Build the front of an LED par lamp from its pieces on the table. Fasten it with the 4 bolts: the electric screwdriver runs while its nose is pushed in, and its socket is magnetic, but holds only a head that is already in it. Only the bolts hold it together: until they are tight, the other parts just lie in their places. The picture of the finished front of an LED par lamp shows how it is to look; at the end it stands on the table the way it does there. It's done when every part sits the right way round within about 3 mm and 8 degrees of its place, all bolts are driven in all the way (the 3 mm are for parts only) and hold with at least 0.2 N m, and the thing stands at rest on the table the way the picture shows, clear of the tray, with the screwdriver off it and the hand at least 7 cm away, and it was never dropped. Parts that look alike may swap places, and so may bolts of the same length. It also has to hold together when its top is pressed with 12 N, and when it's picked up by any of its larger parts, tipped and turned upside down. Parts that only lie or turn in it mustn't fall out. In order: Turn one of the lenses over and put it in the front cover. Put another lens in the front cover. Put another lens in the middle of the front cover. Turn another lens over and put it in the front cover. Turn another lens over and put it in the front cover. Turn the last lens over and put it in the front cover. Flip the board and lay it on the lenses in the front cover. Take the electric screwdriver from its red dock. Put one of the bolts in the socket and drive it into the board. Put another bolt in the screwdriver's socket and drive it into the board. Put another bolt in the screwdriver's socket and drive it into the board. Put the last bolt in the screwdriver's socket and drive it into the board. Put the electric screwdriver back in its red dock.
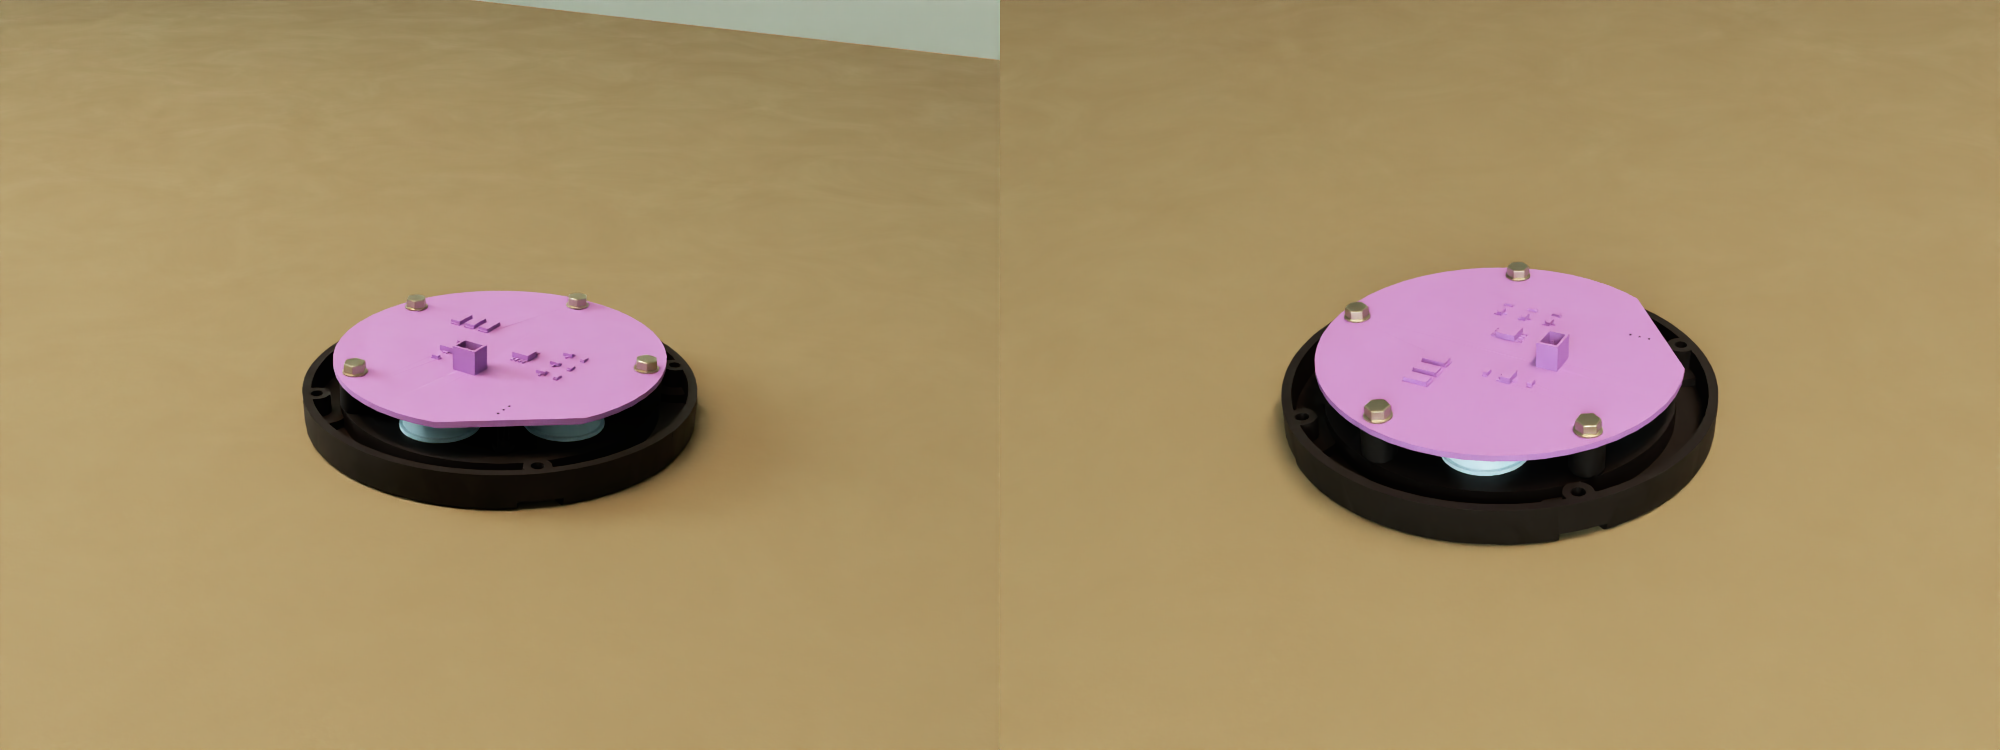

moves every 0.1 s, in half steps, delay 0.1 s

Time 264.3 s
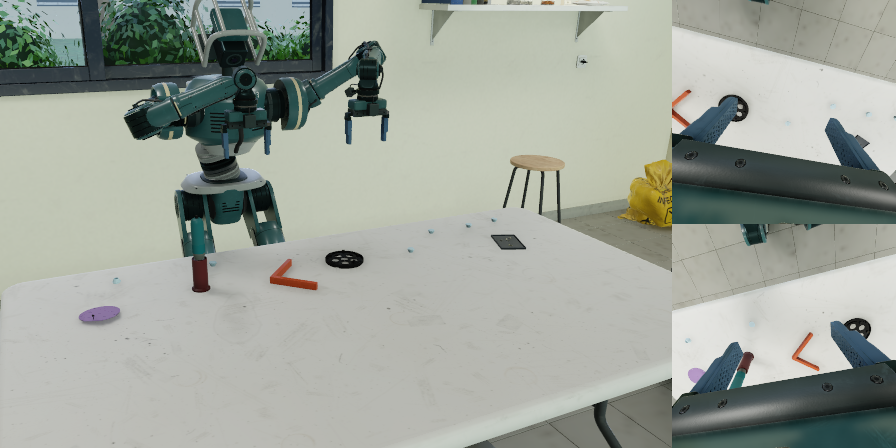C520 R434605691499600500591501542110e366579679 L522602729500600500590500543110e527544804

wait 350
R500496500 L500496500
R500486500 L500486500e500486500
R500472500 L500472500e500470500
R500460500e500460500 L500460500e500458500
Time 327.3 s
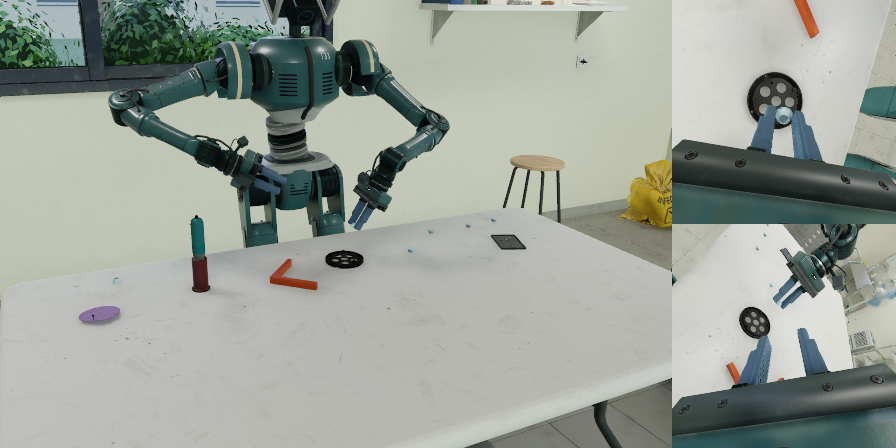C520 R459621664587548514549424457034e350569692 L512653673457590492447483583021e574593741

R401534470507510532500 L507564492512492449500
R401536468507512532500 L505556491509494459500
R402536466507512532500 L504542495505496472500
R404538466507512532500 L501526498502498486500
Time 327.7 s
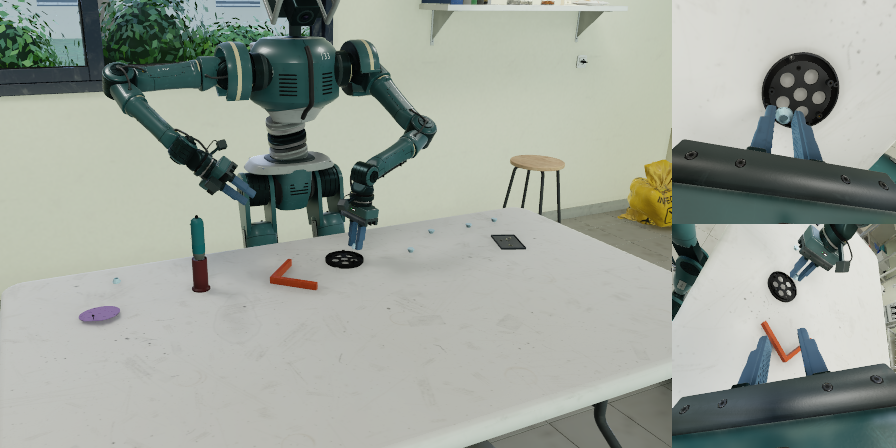C520 R437628658575566511561440448034e348552693 L514667671494600499438497579021e561594729

R405538469507512532500 L500514500
R404538471508514532500
R403540468507514530500
R399540467505514531500
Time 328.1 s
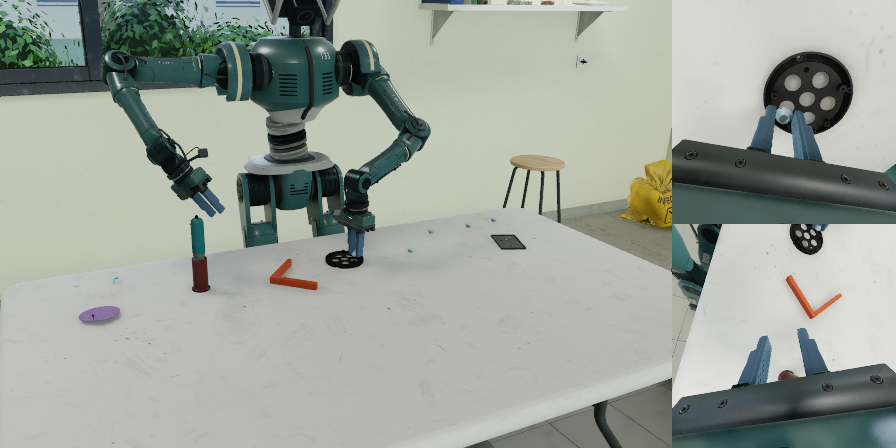C520 R416636651558581509567458439034e348545693 L514671671500600500437500578021e558595727

R395544466503514530500
R398544465501516530500
R399546467500516532500
R399544467498516531500
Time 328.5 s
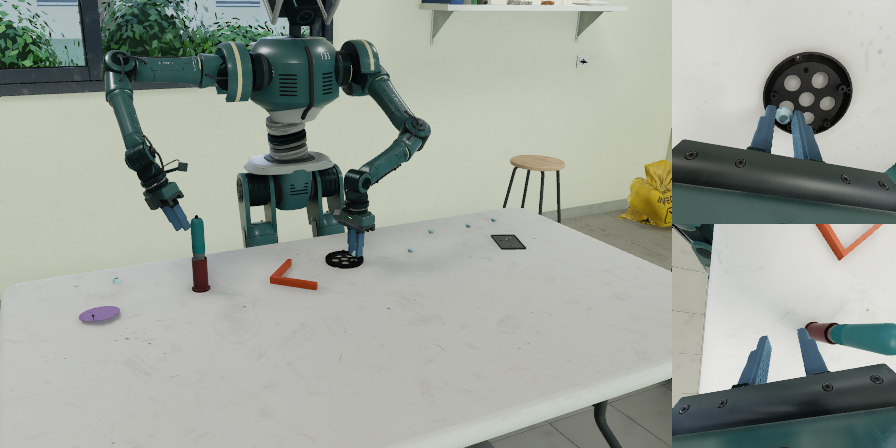C520 R394645644540591506567475430034e348546692 L514671671500600500438500578021e558595727

R399544467499518529500
R397546466498518531500
R399548467498516531500
R404548466499516529500
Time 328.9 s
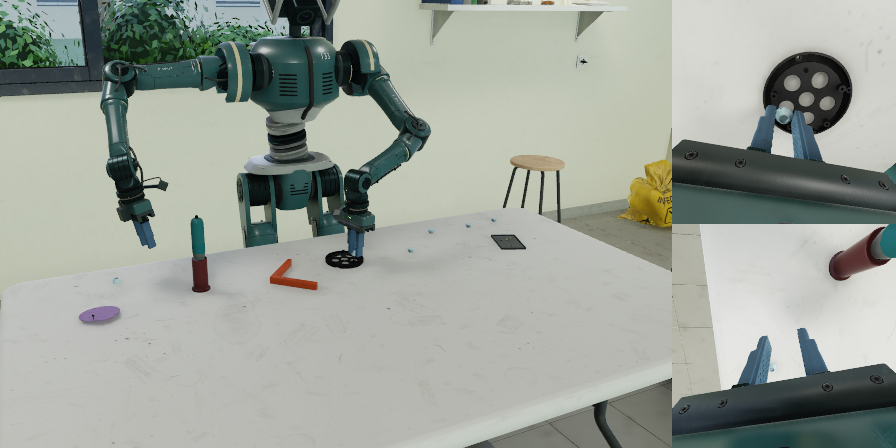C520 R372655637519598502562489422034e348554693 L514671671500600500438500578021e558595727

R423548473499514523500
R442548477498510518500e516560495
R467546485498506512500
R490542492
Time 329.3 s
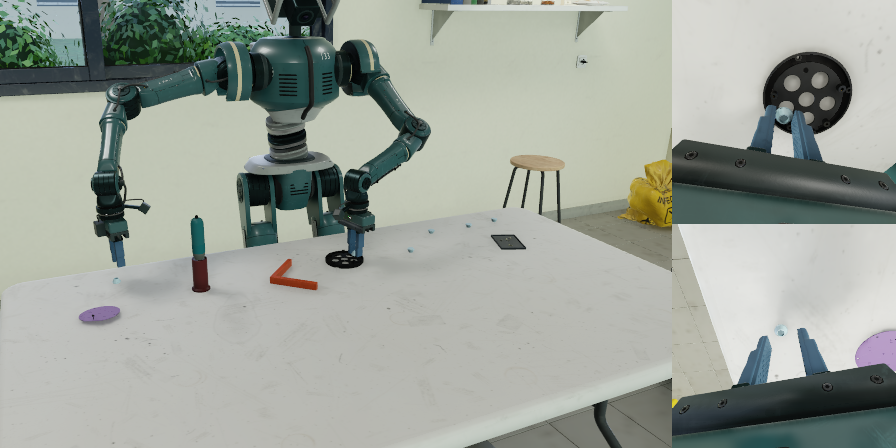C520 R354665631502600501554500416034e350569694 L514671671500600500437500578021e558595727

R501530498
hold
hold
R500500500
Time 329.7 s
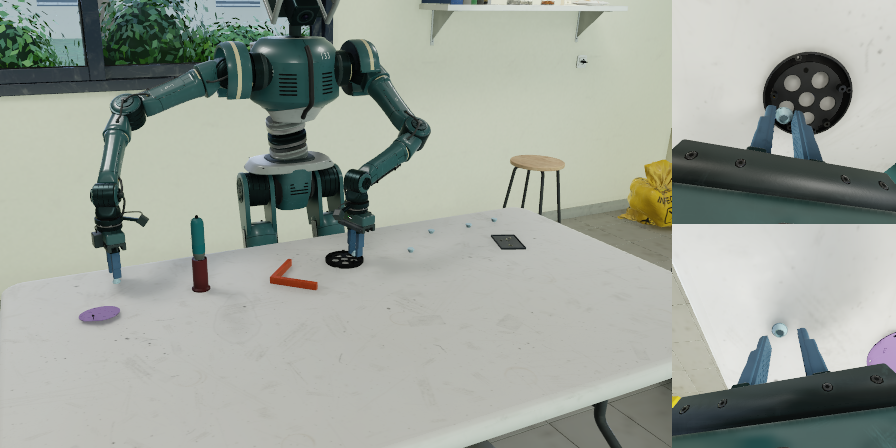C520 R353671630500600500554500416034e352575693 L514671671500600500438500578021e558595727

hold
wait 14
L500500500500496500500
L499500502500492500500
L499500504500482500500
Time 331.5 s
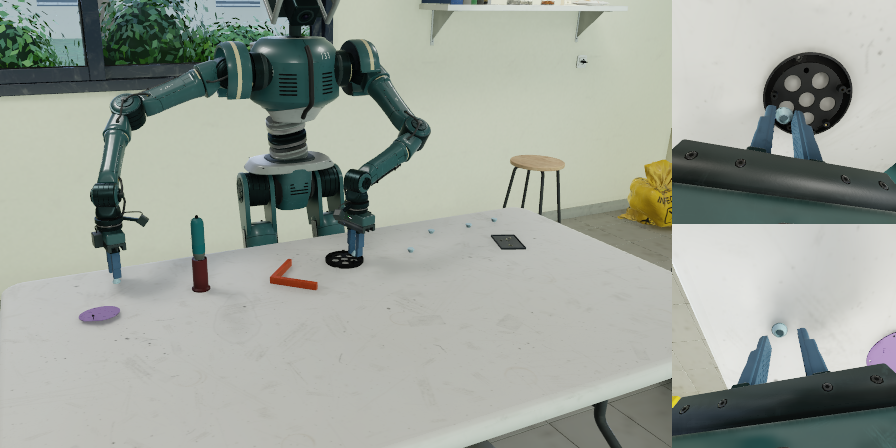C520 R353671630500600500554500416034e352575693 L514671671500600500436500577021e558595727

L498500508500470500500
L494500511500458500500
L494500513500450500500
L494500511500446500500
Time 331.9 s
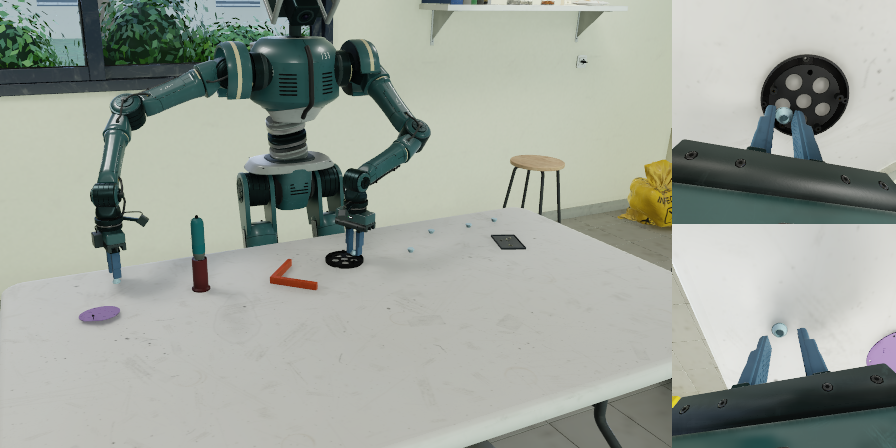C520 R353671630500600500554500416034e352575693 L513671673500600500419500559021e558596728

L494500513500446500500
L494500513500446500500
L494498513500444500500
L494500513501444498500
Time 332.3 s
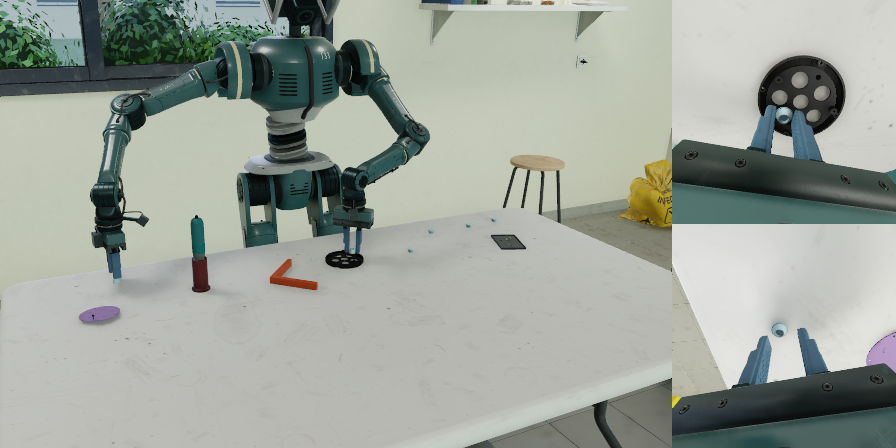C520 R353671630500600500554500416034e352575693 L511671676500600500402500521021e558599731

L494502513500444500500
L494502513500448500500
L497500510500454500500
L496498507500462500500
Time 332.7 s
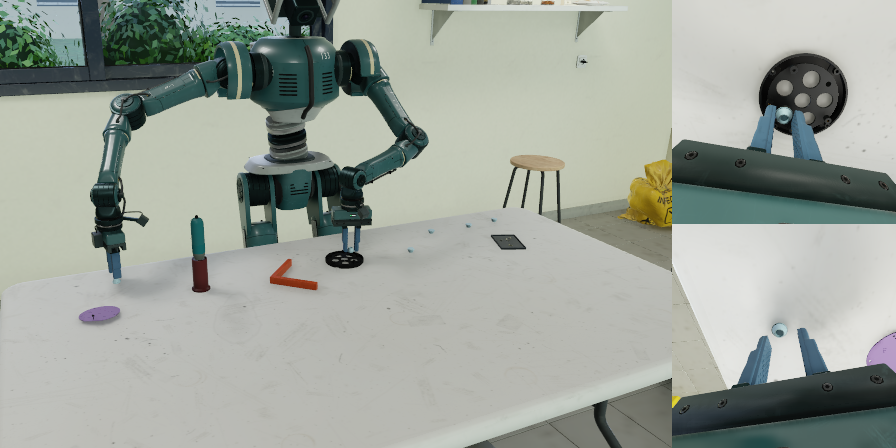C520 R353671630500600500554500416034e352575693 L510671678500600500402500481021e557603734

L498498506500474500500
L499500504500486500500
L499502502500494500500
hold
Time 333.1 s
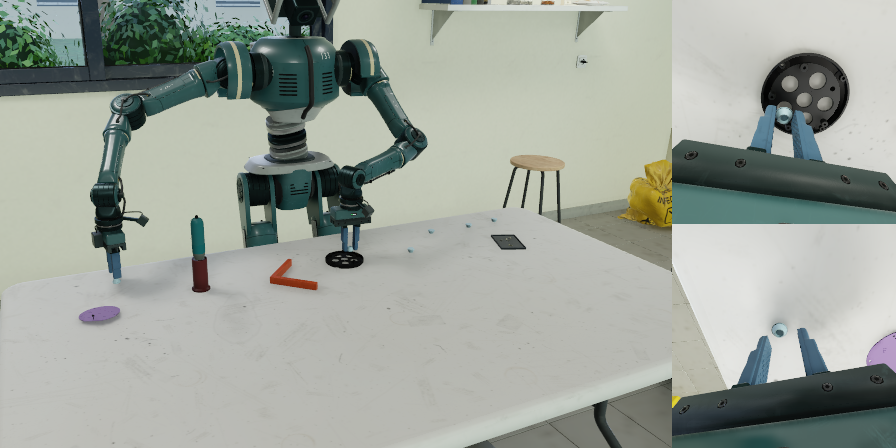C520 R353671630500600500554500416034e352575693 L509671679500600500406500465021e557604736

hold
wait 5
L500502500
L500506500
L500512500
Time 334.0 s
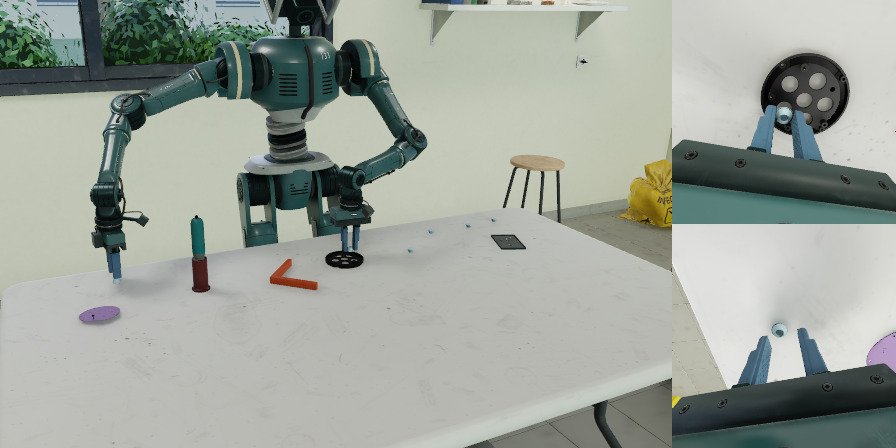C520 R353671630500600500554500416034e352575693 L509671679500600500407500464021e557604736

L500518500
L498516499
L498512499
L500508500
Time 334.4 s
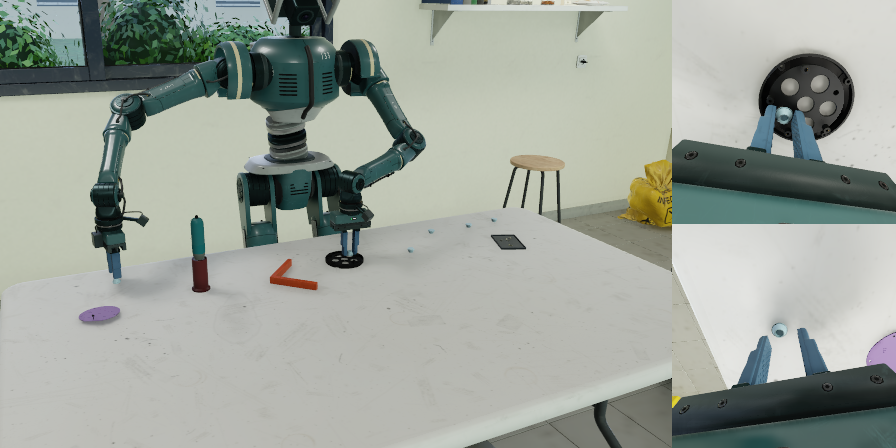C520 R353671630500600500554500416034e352575693 L509674679500600500407500464021e556605736

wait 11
L500502500
hold
hold
hold
hold
hold
hold
hold
hold
hold
hold
L500502500500500500503
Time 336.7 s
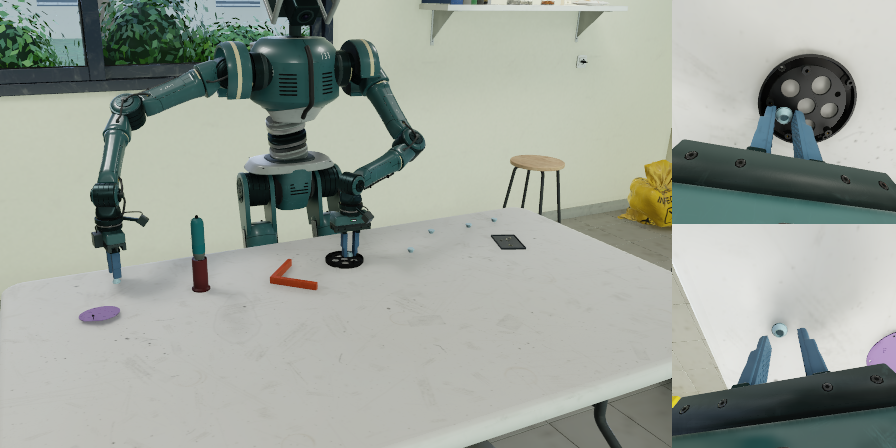C520 R353671630500600500554500416034e352575693 L509675679500600500407500464021e555606736

hold
hold
L500498500
L500492500
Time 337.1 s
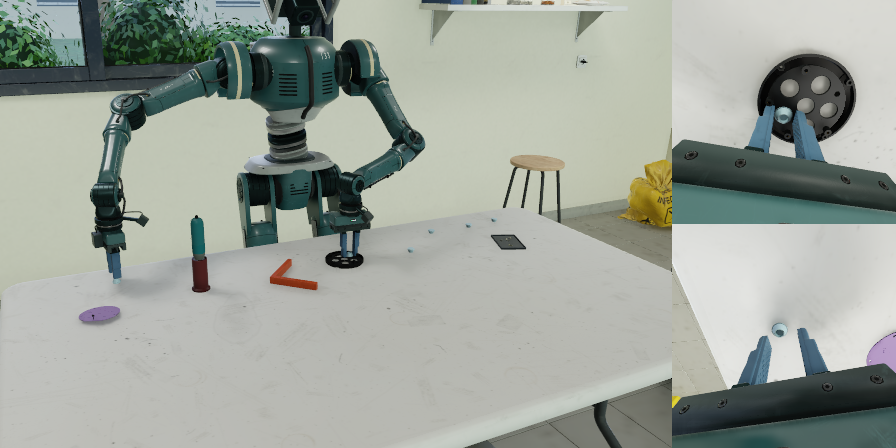C520 R353671630500600500554500416034e352575693 L509675679500600500407500465024e555606736

L500480500
L500468500
L501468498
L503472499
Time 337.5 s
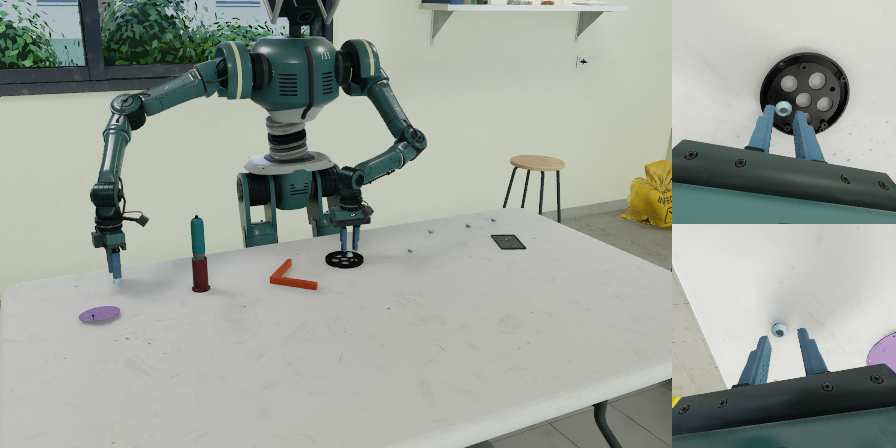C520 R353671630500600500554500416034e352575693 L509670679500600500407500464024e557605736

L500484500
hold
L500500500
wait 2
L500500500
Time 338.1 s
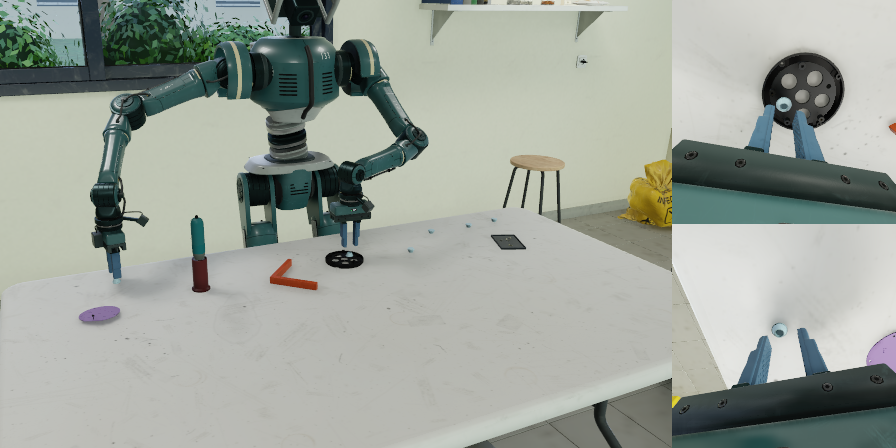C520 R353671630500600500554500416034e352575693 L509667679500600500407500464024e558603735

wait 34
R501506503501500498500
R500514506502500494500
R500522506502500492500
R502524507502500494500
R503520505501500496500
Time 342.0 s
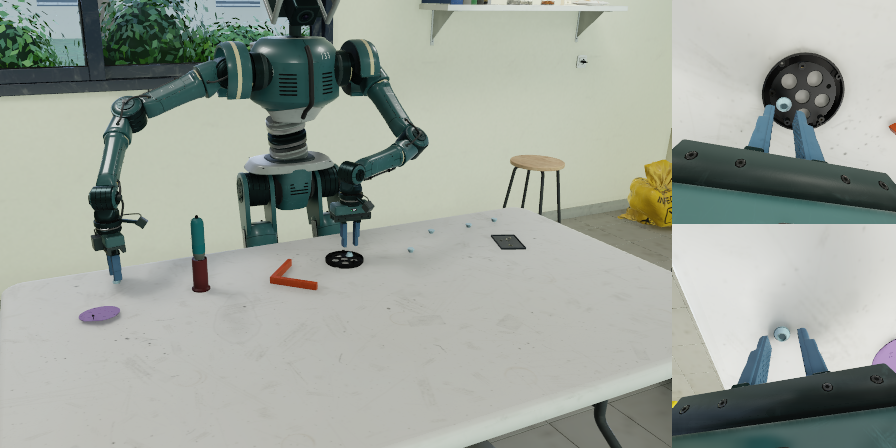C520 R353674631503600501554499416034e353577693 L509667679500600500407500464024e558603735

R499512502
hold
R501502498
hold
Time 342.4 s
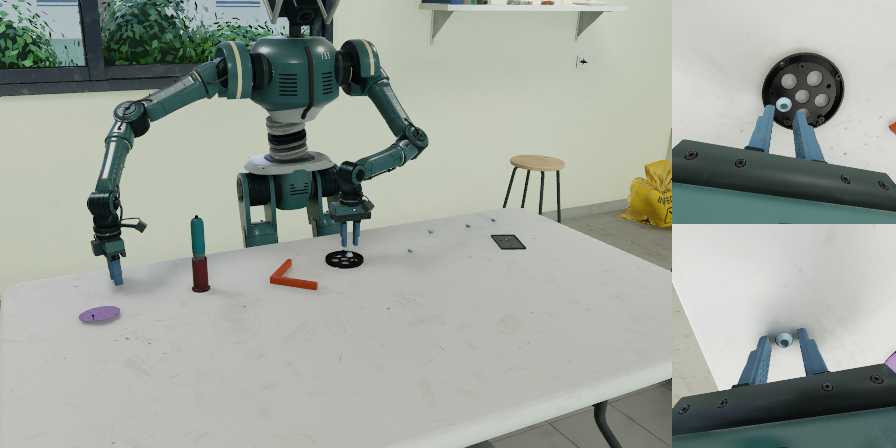C520 R353677632505600502554499416034e354580693 L509667679500600500407500464024e558603735

hold
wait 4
R499498502
hold
hold
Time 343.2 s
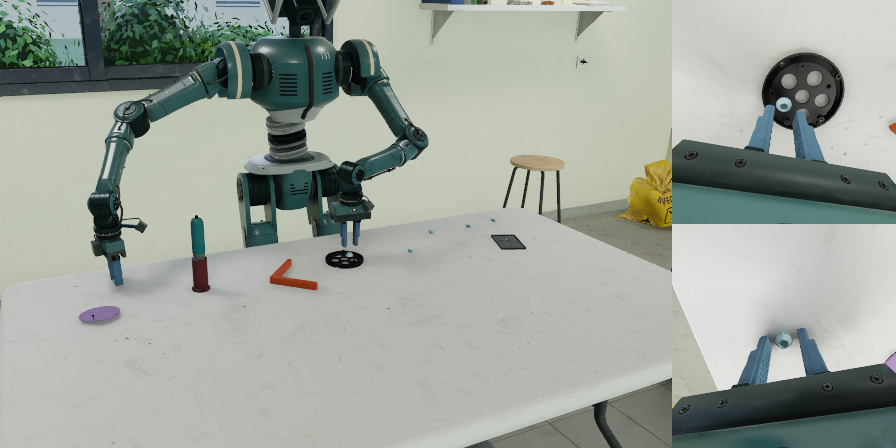C520 R353677632505600502554499416034e354580693 L509667679500600500407500464024e558603735

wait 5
R500500500500500500485
hold
hold
hold
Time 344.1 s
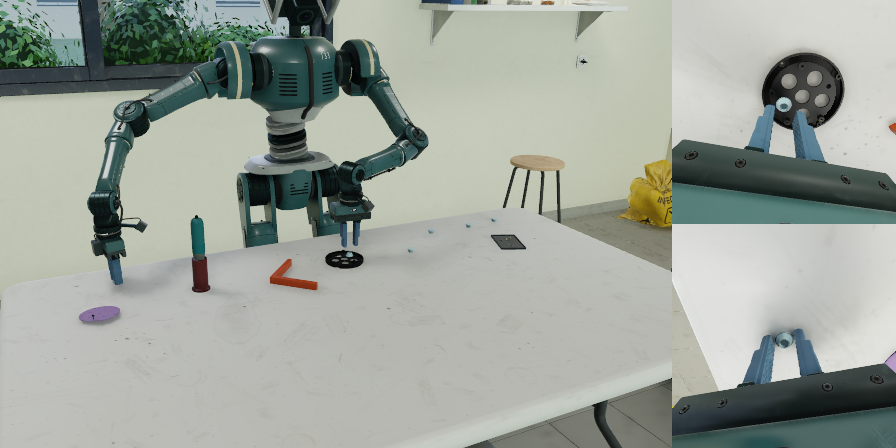C520 R353677632505600502554499416022e354580693 L509667679500600500407500464024e558603735

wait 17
R504494501 L500498500500500500510
R515474505500496500500 L500492500
R532458511500492500500 L506486502
R557458519497486501500 L518482504
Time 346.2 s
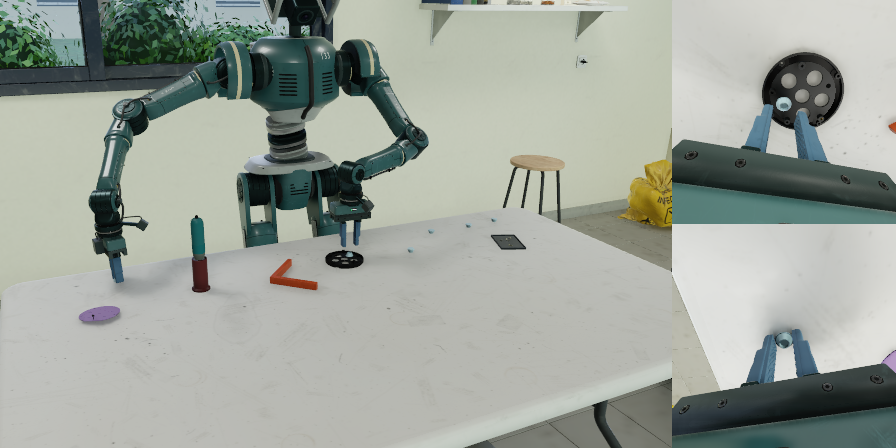C520 R354675632505600502555499416022e353577693 L509667679500600500407500464033e558603735

R575468527497482501500 L535484509500498500500
R587478535500480500500 L556490514500496500500
R590486540500478500500 L575498520500494500500
R588492546500478500500 L589504525500494500500
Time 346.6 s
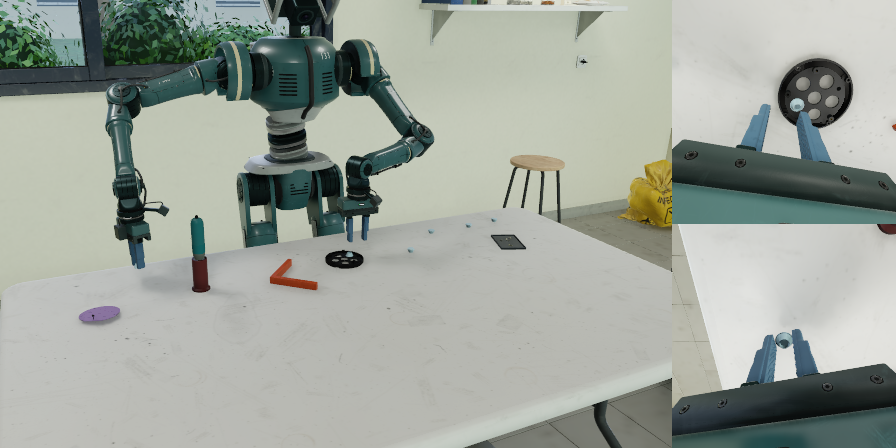C520 R369667638504600501564498424022e349567694 L516664681500600500407500463034e564601739

R584494551500480500500 L592506528500494500500
R580496551500480500500 L592508528502494501500
R579496549500478500500 L592508528502494501500
R585496549500478500500 L590510527500494500500
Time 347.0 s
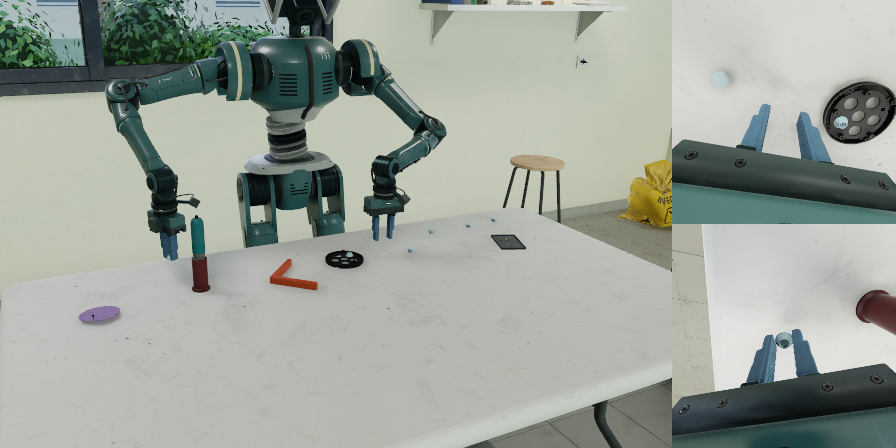C520 R388666648503600501576498435022e349565694 L536665687500600500409500459034e575598750

R589496550500478500500 L578512525500496500500
R592496547500478500500 L559516519500496500500
R592498541500478500500 L539520511
R594500535500478500500 L520518504
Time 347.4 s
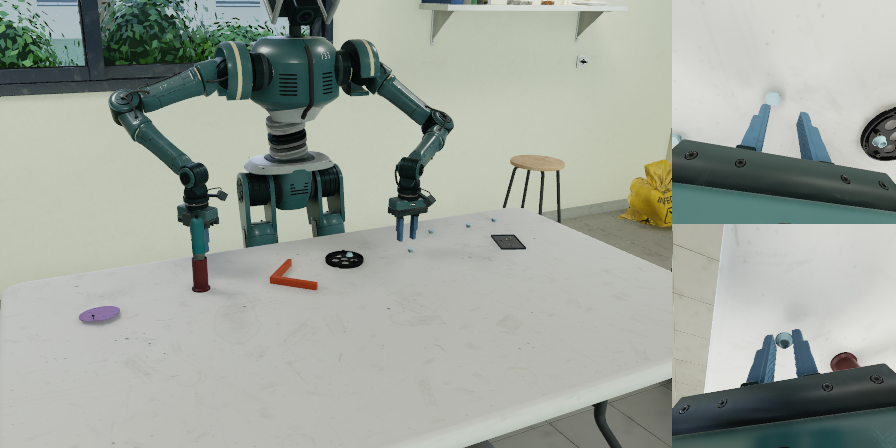C520 R407665658502600501586498449022e351574694 L553667692499600500410500455034e581595759

R596500534500478500500 L506514502
R595498531498478499500
R596498529498476499500 L500502500
R599500524500476500500
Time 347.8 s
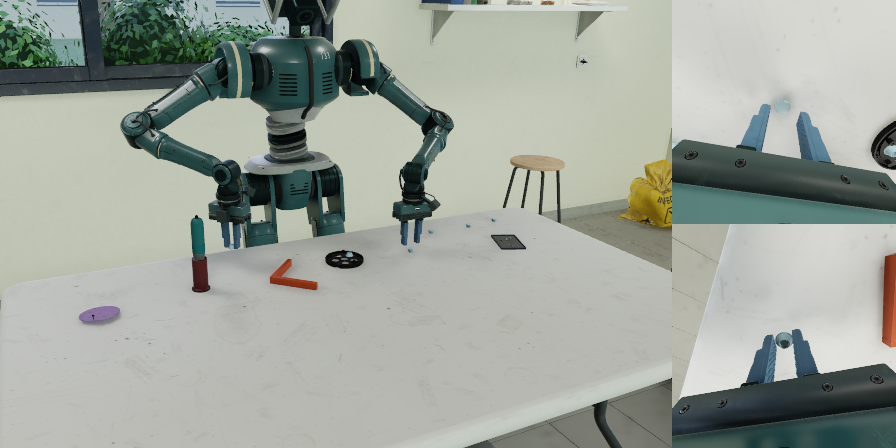C520 R428665665502600501593498463022e360589693 L555670692499600500411500455034e581595760

R601502518499478502500
R603502515499478502500
R604500511500478500500
R601500506500478500500
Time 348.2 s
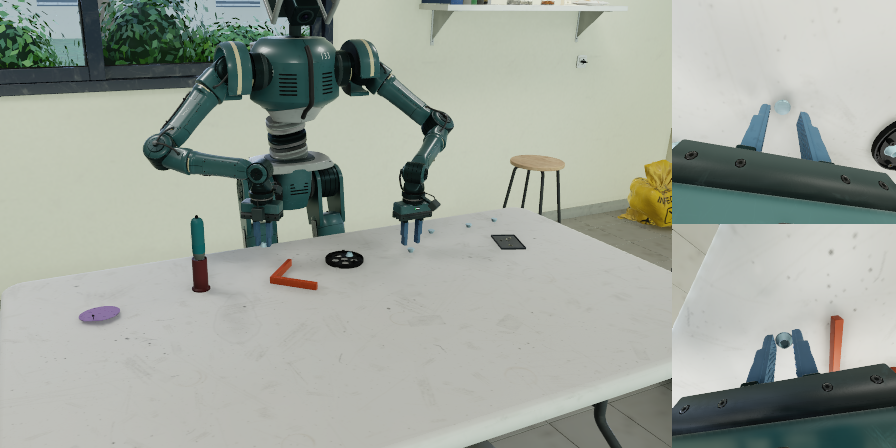C520 R447665669501600500598499478022e377603688 L555670692500600500411500455034e581595760

R602502504500478500500
R602502502500478500500
R599500499498478499500e598518484
R596500496498478499500
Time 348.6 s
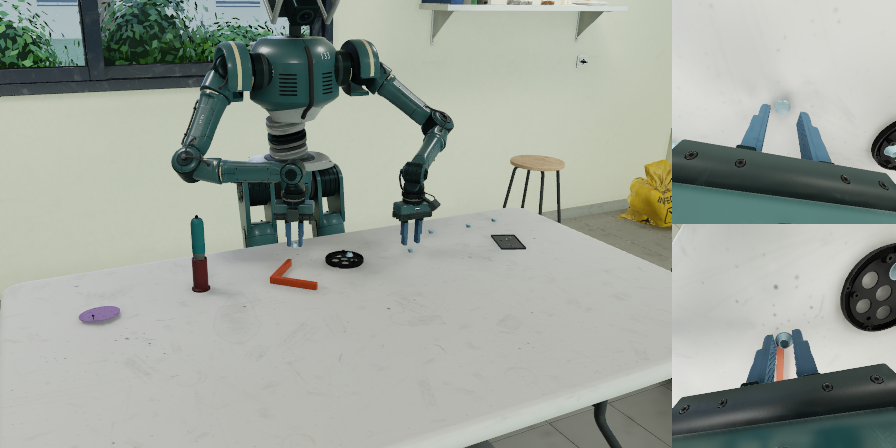C520 R472665670500600501600500497022e398610683 L555670692500600500411500455034e581595760

R596502496500478500500
R596504496500480500500
R595508498500480500500e597494500
R594514503498480499500
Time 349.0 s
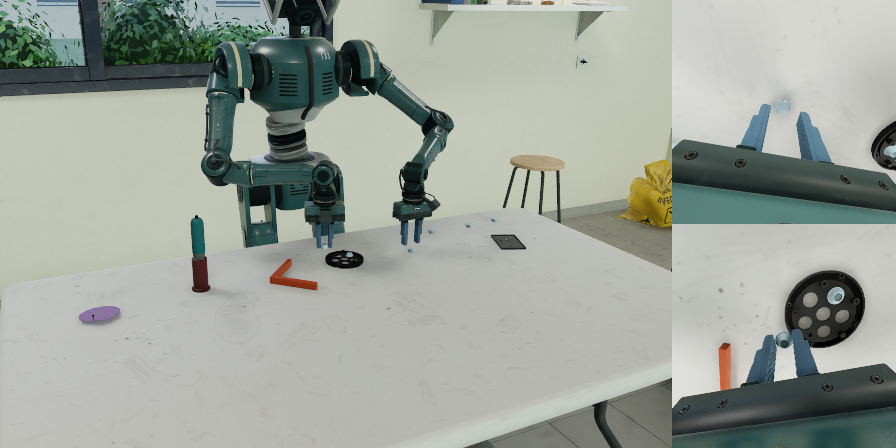C520 R493666669500600501599500513022e419611680 L555670692500600500411500455034e581595760

R584518508498482499500
R558522509498486499500
R534522507500492500500
hold
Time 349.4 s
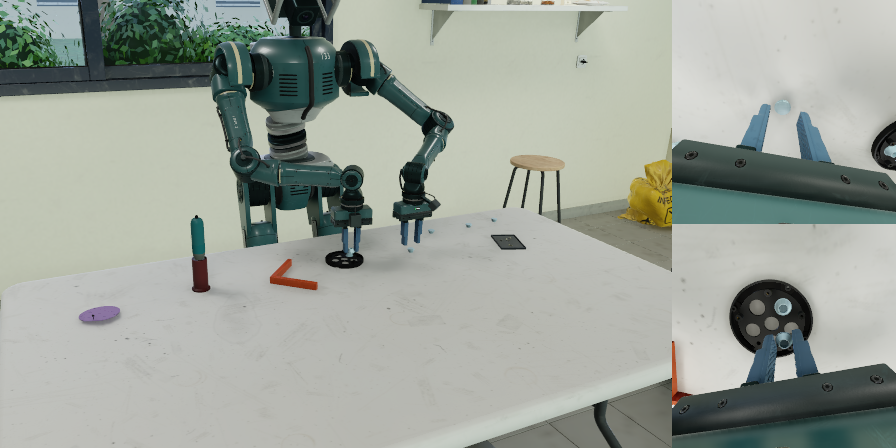C520 R510670670499600500597501526022e437608681 L555670692500600500411500455034e581595760

R502502501
R500500500
hold
hold
hold
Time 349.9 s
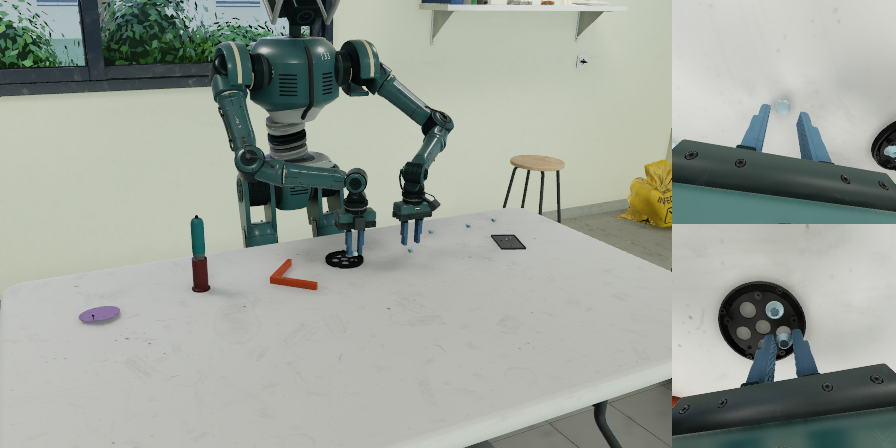C520 R512671671499600500596501527022e439608682 L555670692500600500411500455034e581595760

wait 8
R500502500 L500502500
R500506500 L502508501
R499510502 L502516501
R497514501 L502522501
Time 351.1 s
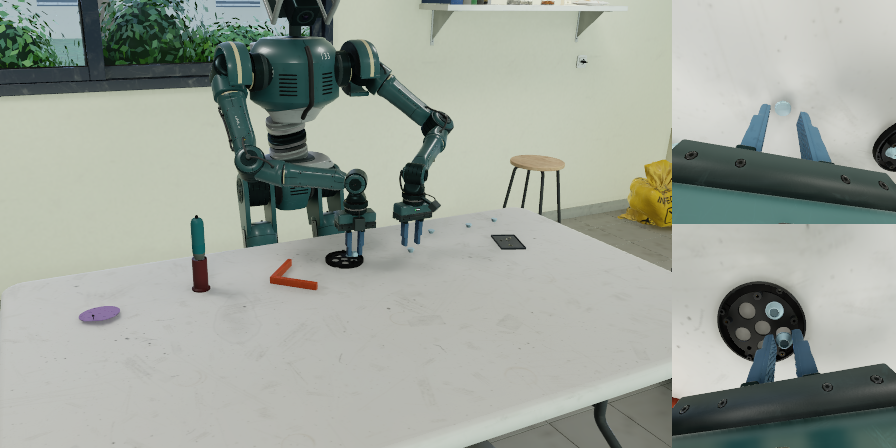C520 R512672671499600500596501527022e439608682 L556672692500600500411500455034e581595760

R498516499 L502520501
R498514499 L502514501
R500510500 L500508500500500500483
R500506500
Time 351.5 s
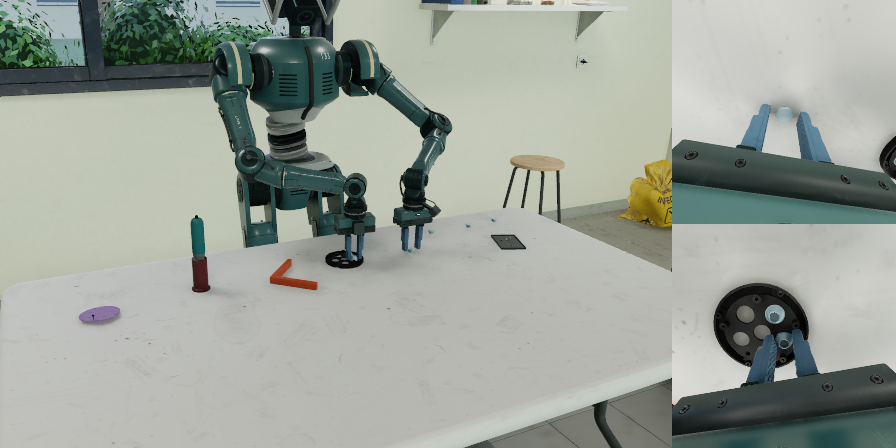C520 R512675671499600500596501527022e439609683 L556675692500600500411500455034e580597759

hold
R500502500
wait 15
R500498500
hold
hold
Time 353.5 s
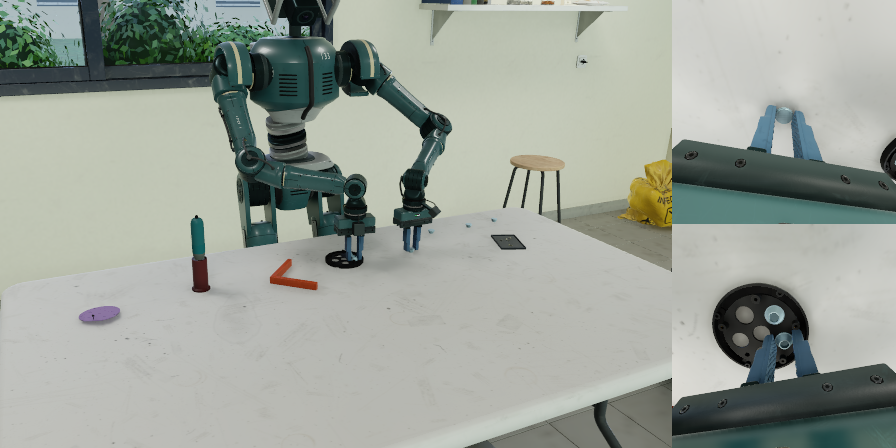C520 R512676671499600500596501527022e439609683 L556675692500600500411500455021e580597759

R501500498502500501500
R501502498
R501504498
hold
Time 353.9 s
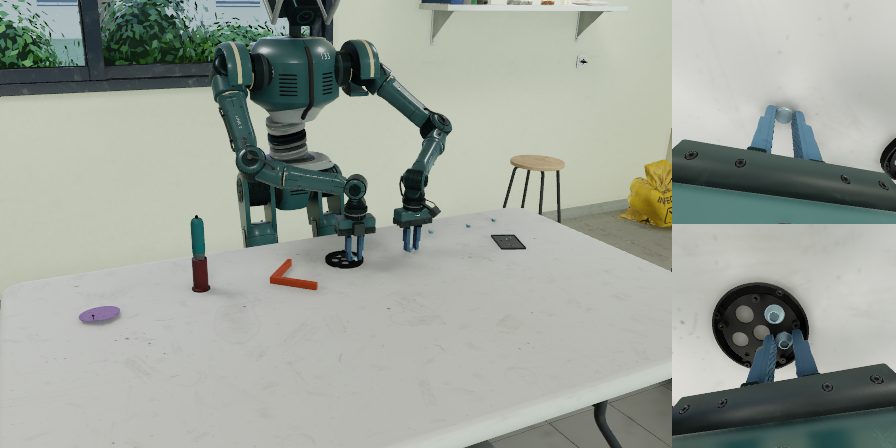C520 R512676671499600501596501527022e439609683 L556675693500600500411500455021e580597759

R500502500
hold
hold
Re502478473
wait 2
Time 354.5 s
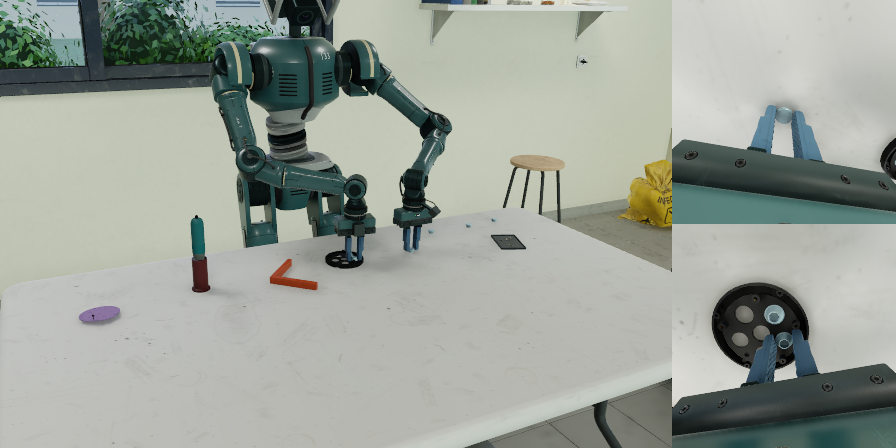C520 R512676671499600501596501527022e440607681 L556675693500600500411500455021e580597759

hold
R499502502500500500504
hold
hold
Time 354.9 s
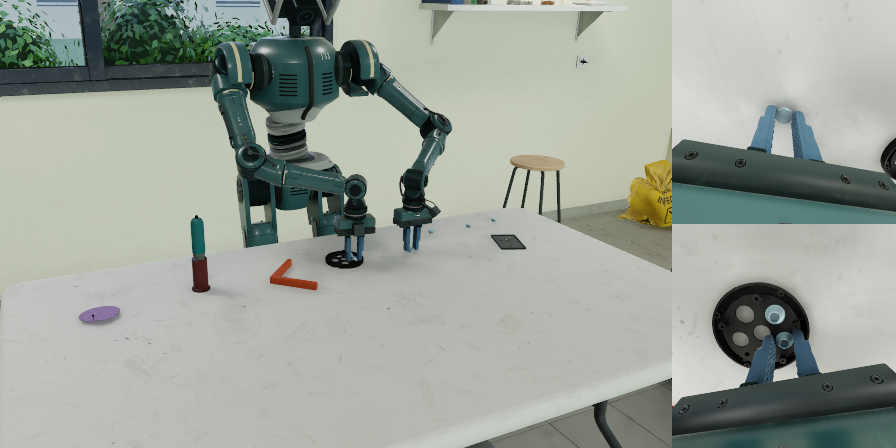C520 R512676670499600501596501527025e439606680 L556675693500600500411500455021e580597759

R502498501
R502492501
R502478501
R500468500
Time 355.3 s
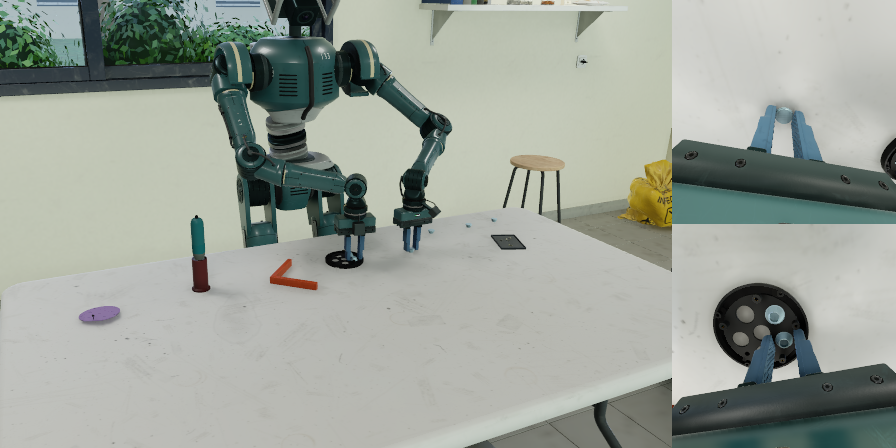C520 R512675671499600501596501527026e439606679 L556675692500600500411500455021e580597759

R500468500
R500474500
R500484500
hold
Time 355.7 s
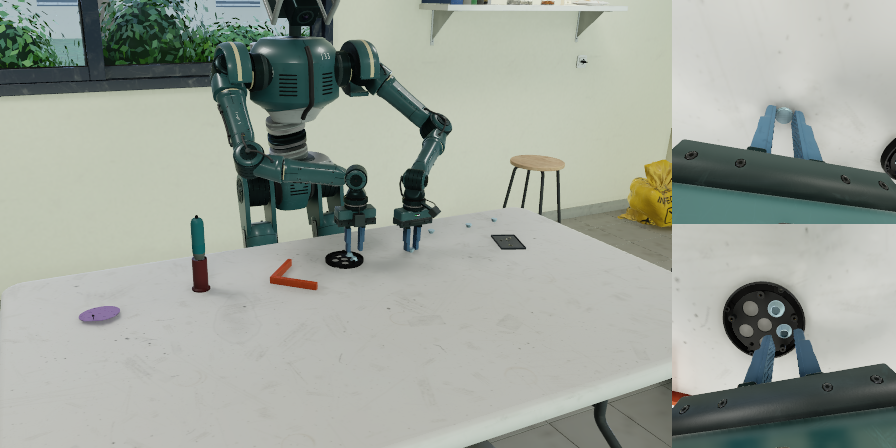C520 R512668671499600501596501527026e438604677 L556675692500600500411500455021e580597759

hold
hold
Re504470474
hold
hold
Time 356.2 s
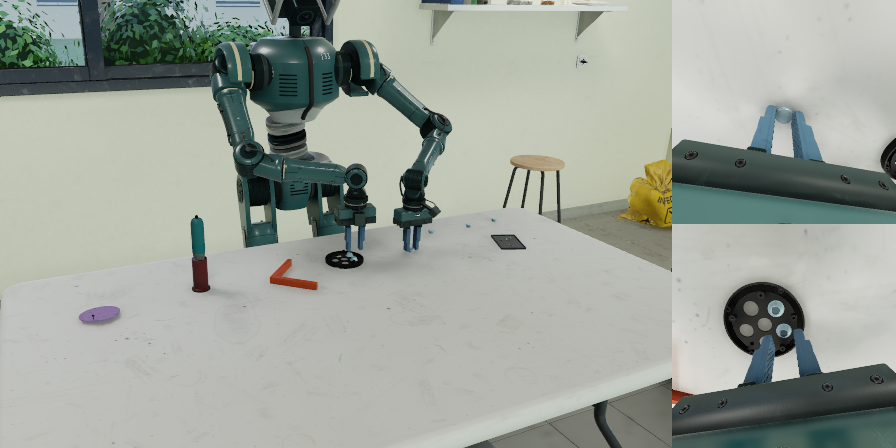C520 R512668671499600501596501528026e439602675 L556675693500600500411500455021e580597759

hold
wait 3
R498500499500502500500
hold
R499502497498504499500
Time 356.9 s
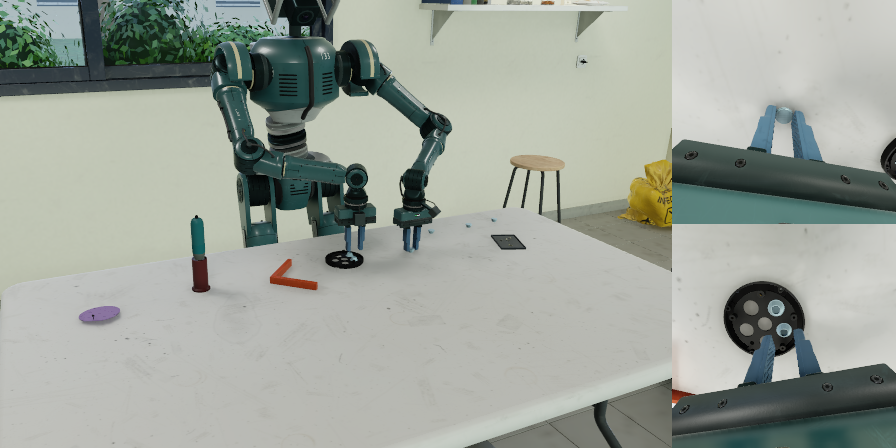C520 R512668671499600501596501527026e439600674 L556675693500600500411500455021e580597759

R499502497498506499500
R501502498
R503500499500504500500
hold
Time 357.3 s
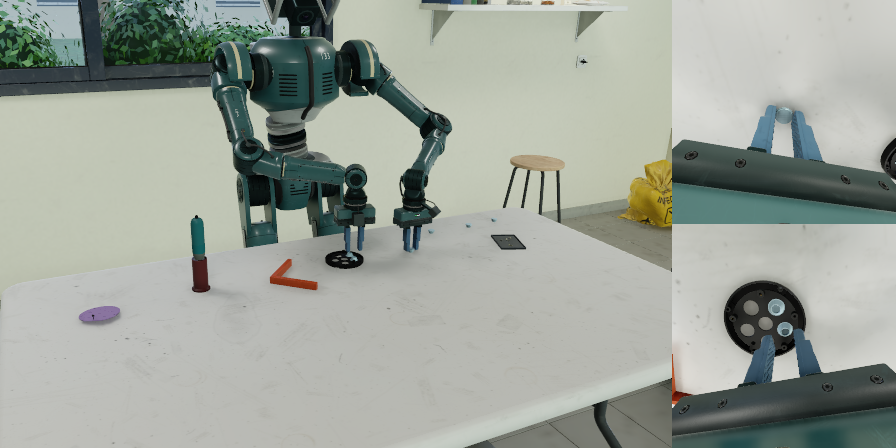C520 R512668670499600500597501524026e438600674 L556675692500600500411500455021e580597759

R500500500
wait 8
R500504500
R500510500
R500518500
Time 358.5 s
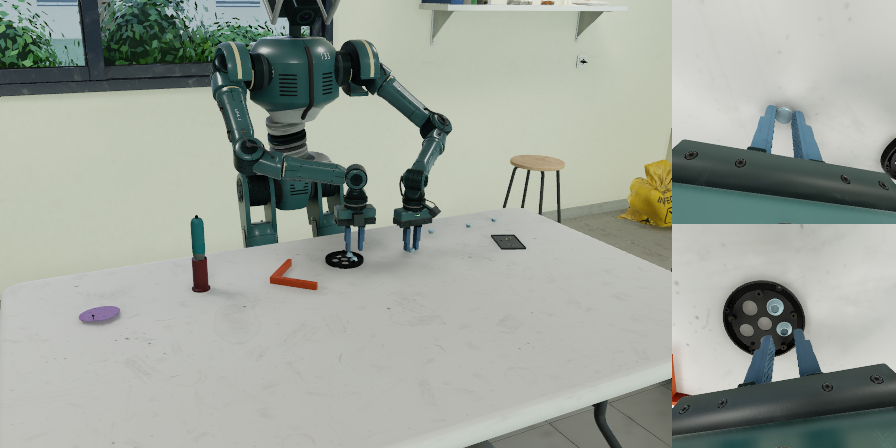C520 R512669670499600500597501523026e439601674 L556675693500600500411500455021e580597759

R500524500
R502522501
R501518503
R500514500
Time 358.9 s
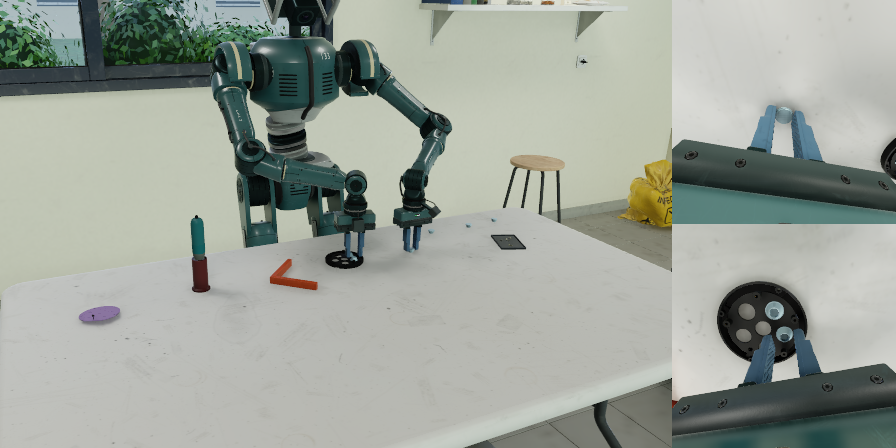C520 R512673670499600500597501523026e439602675 L556675692500600500411500455021e580597759

R500512500
R500508500
R500504500500500500492
hold
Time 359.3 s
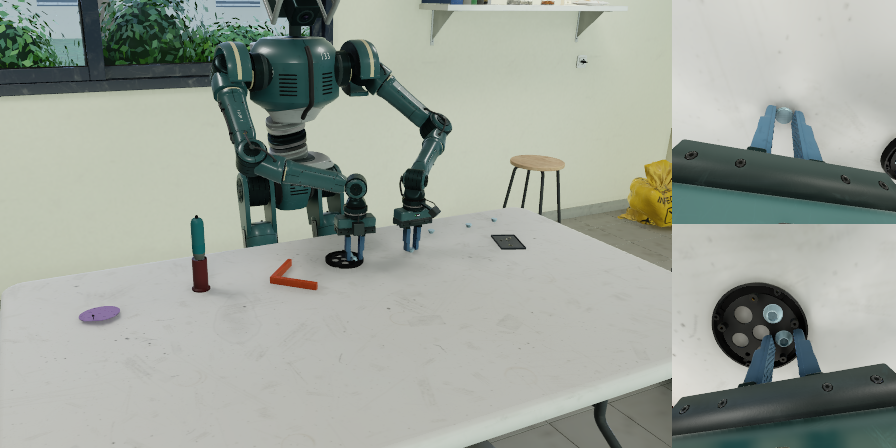C520 R512675670499600500597501523025e440602676 L556675693500600500411500455021e580597759

R498506499
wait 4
R496504499
R496502499
R498498499
R498492499
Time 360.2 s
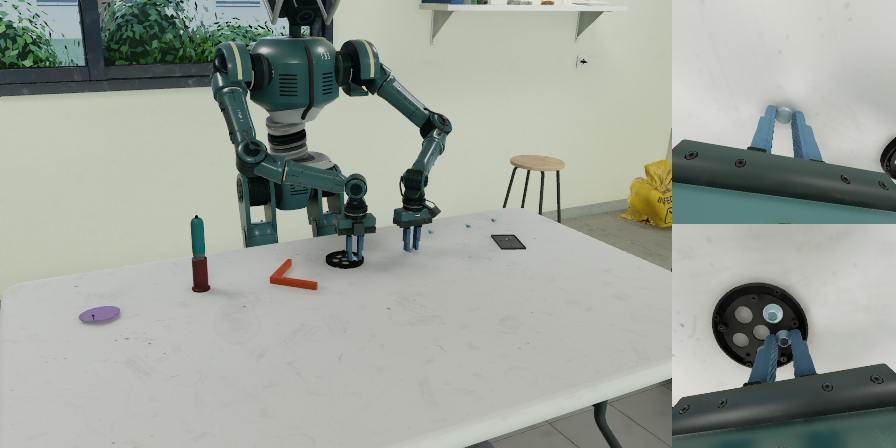C520 R512675670499600500597501523019e440602676 L556675693500600500411500455021e580597759

R498484499
R500478500
R502480501
R500486500
